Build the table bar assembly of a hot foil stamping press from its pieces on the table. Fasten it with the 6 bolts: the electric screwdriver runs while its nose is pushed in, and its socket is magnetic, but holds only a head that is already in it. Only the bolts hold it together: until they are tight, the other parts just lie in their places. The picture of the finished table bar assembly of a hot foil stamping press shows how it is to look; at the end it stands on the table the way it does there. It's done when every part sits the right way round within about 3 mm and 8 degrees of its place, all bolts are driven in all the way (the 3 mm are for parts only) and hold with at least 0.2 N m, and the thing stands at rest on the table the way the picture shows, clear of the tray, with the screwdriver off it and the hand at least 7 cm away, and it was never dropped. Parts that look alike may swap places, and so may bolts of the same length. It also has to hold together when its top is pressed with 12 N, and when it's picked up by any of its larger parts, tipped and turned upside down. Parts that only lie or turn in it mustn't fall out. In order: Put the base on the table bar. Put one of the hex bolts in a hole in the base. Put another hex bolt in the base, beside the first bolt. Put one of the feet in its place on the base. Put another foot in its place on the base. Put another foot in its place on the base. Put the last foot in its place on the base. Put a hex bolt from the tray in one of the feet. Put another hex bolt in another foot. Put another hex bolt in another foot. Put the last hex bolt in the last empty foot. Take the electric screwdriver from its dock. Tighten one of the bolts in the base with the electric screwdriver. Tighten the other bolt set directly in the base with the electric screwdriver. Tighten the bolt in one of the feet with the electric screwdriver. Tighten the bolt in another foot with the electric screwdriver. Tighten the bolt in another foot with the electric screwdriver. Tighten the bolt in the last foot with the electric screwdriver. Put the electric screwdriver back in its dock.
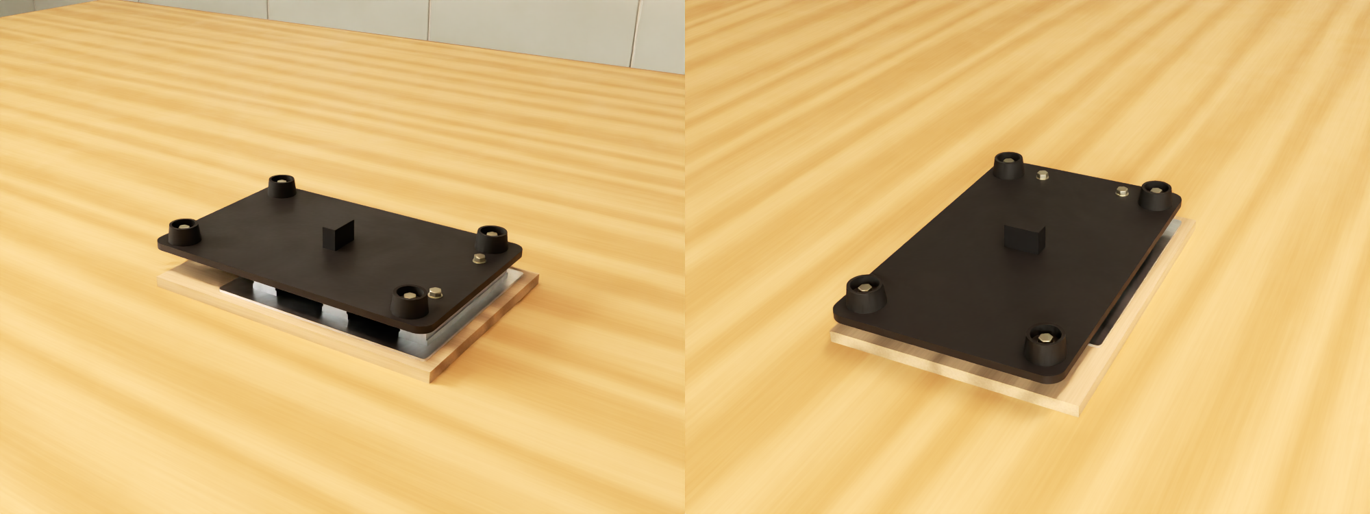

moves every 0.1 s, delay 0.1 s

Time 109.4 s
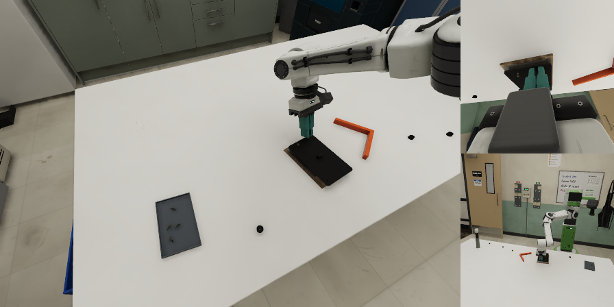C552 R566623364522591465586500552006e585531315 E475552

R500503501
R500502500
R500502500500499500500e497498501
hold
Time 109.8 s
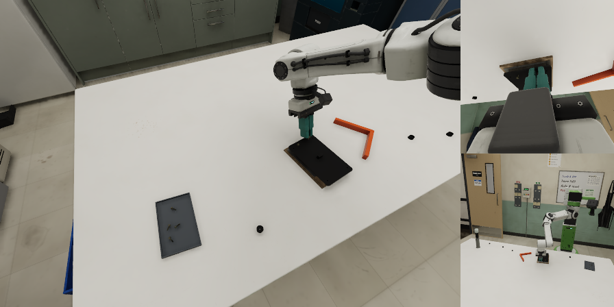C552 R566624364522591464586500552006e584532315 E475552

R500501500
R501500501
hold
R500501500
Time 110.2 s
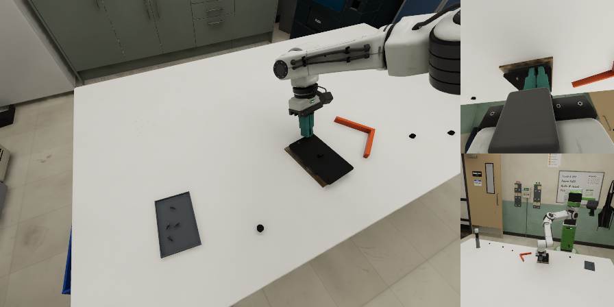C552 R566623365522591465585500553006e583530315 E475552

R500501500
R499501501
R499501500
R499501499
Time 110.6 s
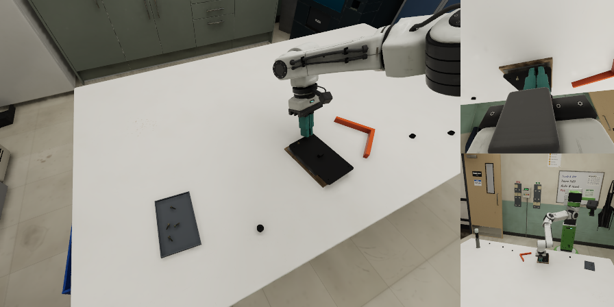C552 R566624365522591464585500553006e583530316 E475552

R500501498
hold
hold
hold
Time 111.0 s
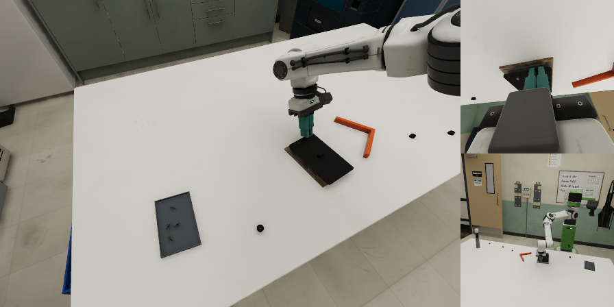C552 R566624365522591465585500553006e583530315 E475552

R500500500
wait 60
R500500499
R501500499500500500507
hold
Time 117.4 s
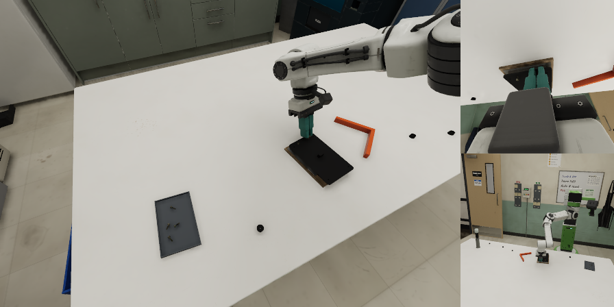C552 R566624364522591465585500553006e583530315 E475552

hold
hold
R500500500
hold
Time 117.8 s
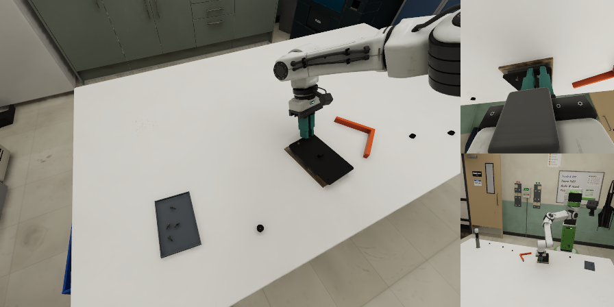C552 R567624364522591465585500552013e583530315 E475552

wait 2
R500497500
R500489500
R500480500
R499473500
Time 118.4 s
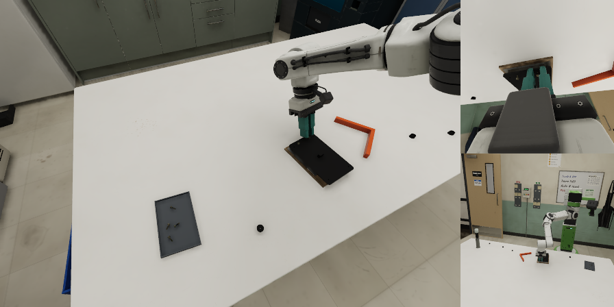C552 R567622364522591465585500553013e584529315 E475552

R498474500
R500484500
R500495499
hold
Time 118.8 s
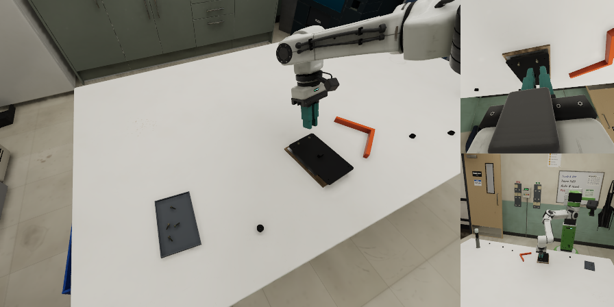C552 R566613365522591465585500553013e586523315 E475552

hold
hold
B500499500
B499494500
B497488500
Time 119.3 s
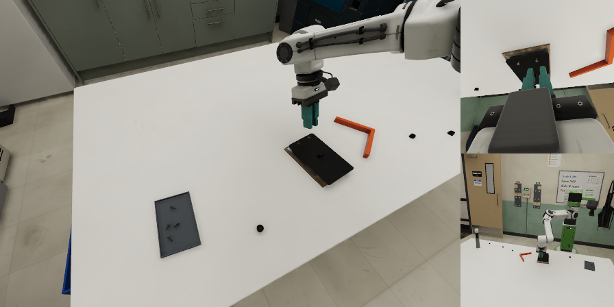C552 R566613364522591465585500553013e586523314 E475552

B495482500
B494476500
B493471500
B492465500
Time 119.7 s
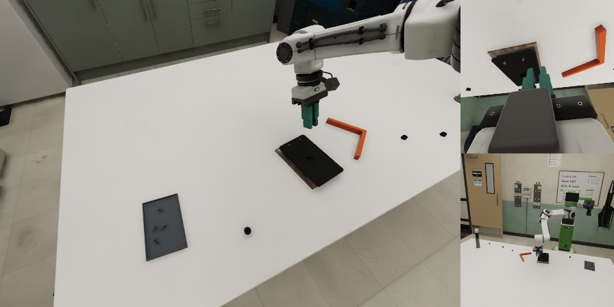C552 R566613364522591465585500553013e584523314 E475552

R500499500 B491460500
B490456500
B489452500
B488449500
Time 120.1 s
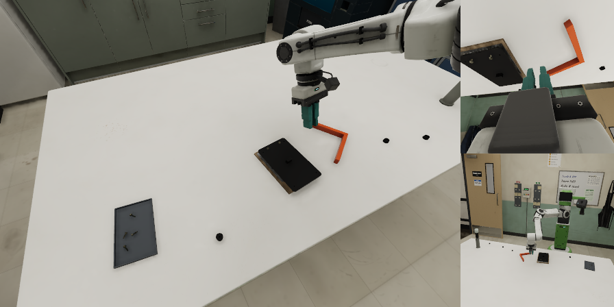C552 R566613364522591465585500553013e583523314 E475552

B487448500
B487447500
B487445500
B487445500
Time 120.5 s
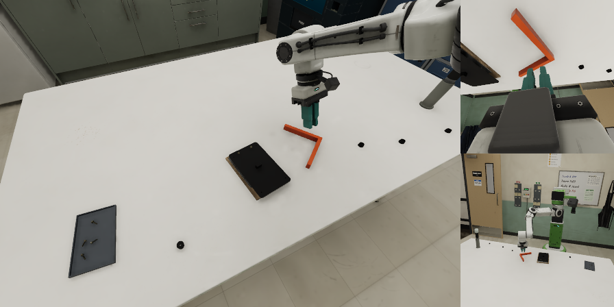C552 R566613364522591465585500553013e583523314 E475552

B488447500
B488450500
B489452500
B489455500
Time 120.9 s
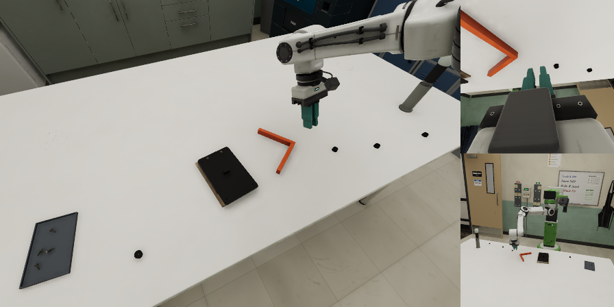C552 R566613364522591465585500553013e583523314 E475552

B490460500
B492465500
B493470500
B494475500
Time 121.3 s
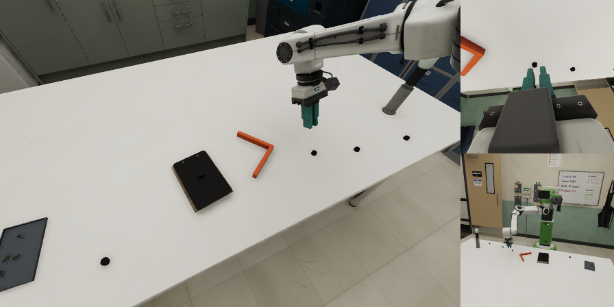C552 R566613364522591465585500553013e584523314 E475552

B496481500
B497488500
hold
hold
